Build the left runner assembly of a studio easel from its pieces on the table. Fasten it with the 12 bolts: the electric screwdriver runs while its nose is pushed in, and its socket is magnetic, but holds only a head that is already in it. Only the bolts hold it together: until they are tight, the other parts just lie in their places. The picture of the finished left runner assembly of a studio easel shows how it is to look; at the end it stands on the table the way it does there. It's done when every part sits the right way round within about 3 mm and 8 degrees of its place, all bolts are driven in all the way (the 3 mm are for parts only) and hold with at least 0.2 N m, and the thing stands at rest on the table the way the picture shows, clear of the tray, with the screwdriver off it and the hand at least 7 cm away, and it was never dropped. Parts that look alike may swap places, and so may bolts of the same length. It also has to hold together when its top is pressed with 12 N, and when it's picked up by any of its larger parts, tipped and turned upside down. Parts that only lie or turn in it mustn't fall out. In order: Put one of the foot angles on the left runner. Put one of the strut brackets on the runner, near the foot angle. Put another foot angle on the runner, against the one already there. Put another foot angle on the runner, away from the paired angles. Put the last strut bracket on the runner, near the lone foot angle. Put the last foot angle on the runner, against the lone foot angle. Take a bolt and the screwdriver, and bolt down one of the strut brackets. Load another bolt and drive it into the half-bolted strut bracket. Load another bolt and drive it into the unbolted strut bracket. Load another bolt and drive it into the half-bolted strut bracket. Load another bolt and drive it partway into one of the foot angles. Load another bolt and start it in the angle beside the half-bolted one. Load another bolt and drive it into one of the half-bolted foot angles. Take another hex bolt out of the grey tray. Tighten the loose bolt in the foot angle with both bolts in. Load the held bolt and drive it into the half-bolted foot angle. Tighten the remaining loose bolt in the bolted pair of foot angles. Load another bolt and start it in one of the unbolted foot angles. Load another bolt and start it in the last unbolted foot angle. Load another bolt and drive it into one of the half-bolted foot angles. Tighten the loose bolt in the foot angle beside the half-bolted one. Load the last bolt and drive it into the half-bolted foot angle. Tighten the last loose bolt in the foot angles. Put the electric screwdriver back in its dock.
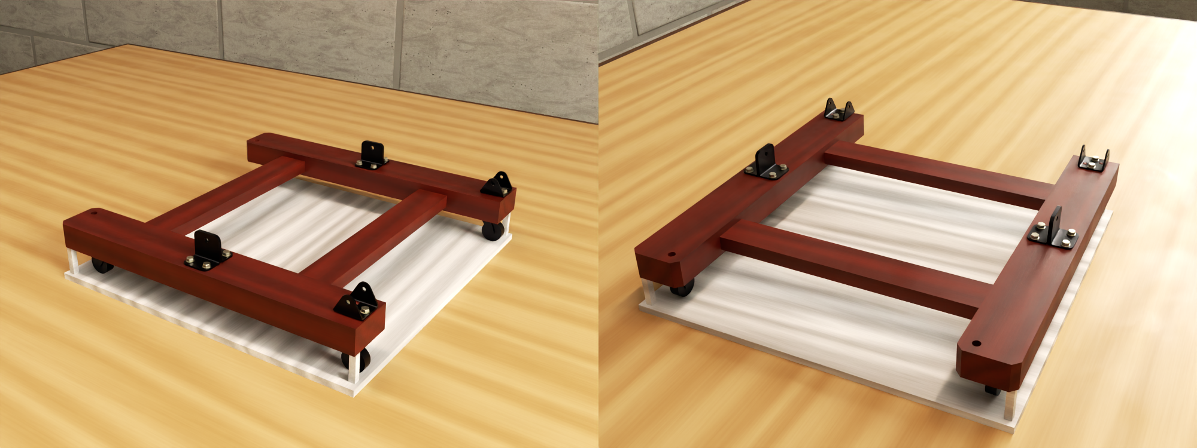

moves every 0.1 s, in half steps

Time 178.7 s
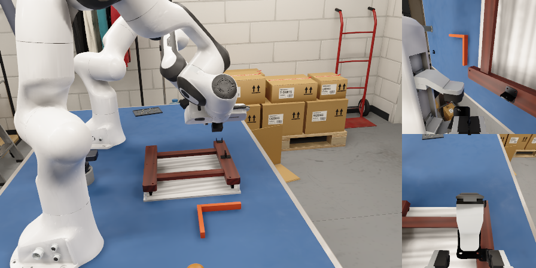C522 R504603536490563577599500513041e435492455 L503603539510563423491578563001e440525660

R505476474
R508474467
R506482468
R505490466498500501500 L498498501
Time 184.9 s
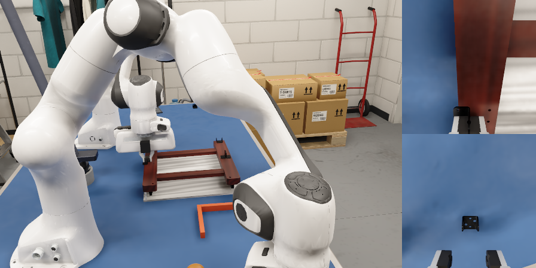C522 R537639366500600500593500464036e474515432 L445635528499600499599501513001e435501607

L500502500500500500507
hold
hold
hold
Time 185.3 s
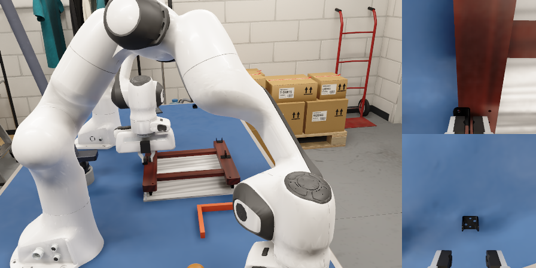C522 R537639366500600500593500464036e474515432 L445636528499600499599501513006e435501607

hold
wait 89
R501502502
R502508503
R504518505
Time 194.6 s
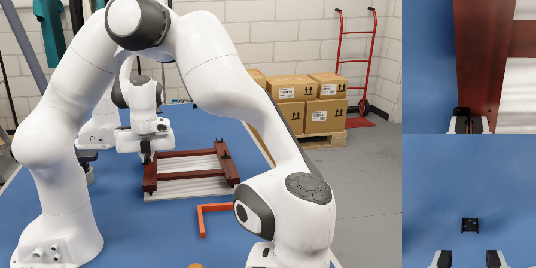C522 R537640367500600500593500464036e474515432 L445635528499600499599501513006e435501607

R506524505
R504526505
R502524503
R501518502
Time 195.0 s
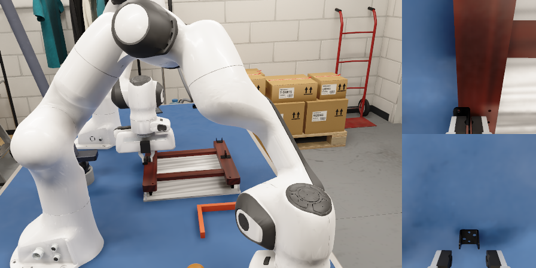C522 R538645368500600500593500464036e476518432 L445635528499600499599501513006e435501607

R501510502
R499508498500502500500
R500510500
R500510500
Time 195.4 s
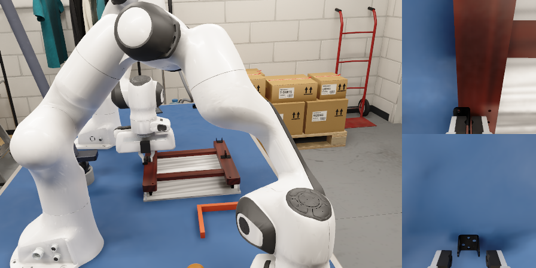C522 R538647368500600500593500463036e477520431 L445635528499600499599501513006e435501607

R500510500
R500510500
R498510501
R500508500
